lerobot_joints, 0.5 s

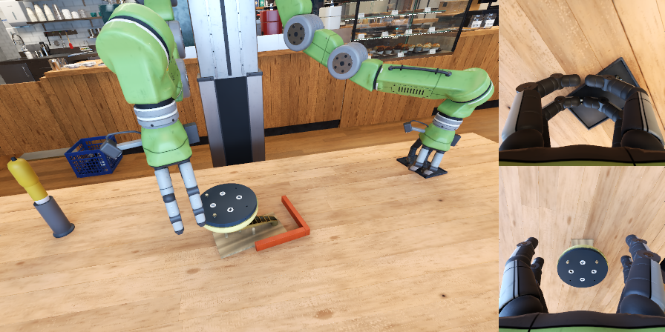R joints -5 32 18 65 66 -155 -124, 613 -149 165, 0 0 -100, -97 -26 0, 126, tips 18 -74 146, 18 74 147, -18 74 147, -18 -74 147. L joints 43 23 27 36 45 -120 -36, 440 512 6, -9 -18 -98, -84 54 -2, 5, tips 18 11 129, 18 -10 129, -18 -9 129, -18 10 129. Torso joints 716. Base. Camera 971 -53 437, -84 8 -53, 14 99 -7
{"right_j1.pos": -5.1, "right_j2.pos": 31.9, "right_j3.pos": 18.5, "right_j4.pos": 65.0, "right_j5.pos": 65.8, "right_j6.pos": -154.6, "right_j7.pos": -124.0, "right_grip.pos": 100, "right_thumb_x.pos": 18.1, "right_thumb_y.pos": -73.9, "right_thumb_z.pos": 146.5, "right_index_x.pos": 18.4, "right_index_y.pos": 74.0, "right_index_z.pos": 146.6, "right_middle_x.pos": -18.4, "right_middle_y.pos": 74.1, "right_middle_z.pos": 146.7, "right_ring_x.pos": -18.4, "right_ring_y.pos": -74.0, "right_ring_z.pos": 146.5, "left_j1.pos": 43.5, "left_j2.pos": 23.5, "left_j3.pos": 27.0, "left_j4.pos": 36.3, "left_j5.pos": 45.1, "left_j6.pos": -119.8, "left_j7.pos": -35.5, "left_grip.pos": 4, "left_thumb_x.pos": 18.5, "left_thumb_y.pos": 11.1, "left_thumb_z.pos": 129.3, "left_index_x.pos": 18.4, "left_index_y.pos": -9.7, "left_index_z.pos": 129.0, "left_middle_x.pos": -18.4, "left_middle_y.pos": -9.4, "left_middle_z.pos": 128.8, "left_ring_x.pos": -18.4, "left_ring_y.pos": 9.7, "left_ring_z.pos": 128.8, "t1.pos": 715.7, "forward.pos": 0.0, "left.pos": 0.0, "turn_left.pos": 0.0}

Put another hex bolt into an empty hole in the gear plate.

{"right_j1.pos": -5.1, "right_j2.pos": 32.0, "right_j3.pos": 18.5, "right_j4.pos": 64.9, "right_j5.pos": 65.8, "right_j6.pos": -154.6, "right_j7.pos": -124.0, "right_grip.pos": 100, "right_thumb_x.pos": 18.1, "right_thumb_y.pos": -73.9, "right_thumb_z.pos": 146.5, "right_index_x.pos": 18.4, "right_index_y.pos": 73.9, "right_index_z.pos": 146.6, "right_middle_x.pos": -18.4, "right_middle_y.pos": 74.0, "right_middle_z.pos": 146.7, "right_ring_x.pos": -18.4, "right_ring_y.pos": -73.9, "right_ring_z.pos": 146.6, "left_j1.pos": 43.5, "left_j2.pos": 23.5, "left_j3.pos": 27.0, "left_j4.pos": 36.3, "left_j5.pos": 45.1, "left_j6.pos": -119.8, "left_j7.pos": -35.5, "left_grip.pos": 1, "left_thumb_x.pos": 18.4, "left_thumb_y.pos": 9.4, "left_thumb_z.pos": 129.3, "left_index_x.pos": 18.4, "left_index_y.pos": -8.7, "left_index_z.pos": 129.0, "left_middle_x.pos": -18.4, "left_middle_y.pos": -8.4, "left_middle_z.pos": 128.8, "left_ring_x.pos": -18.4, "left_ring_y.pos": 8.7, "left_ring_z.pos": 128.8, "t1.pos": 715.7, "forward.pos": 0.0, "left.pos": -0.1, "turn_left.pos": 0.0}
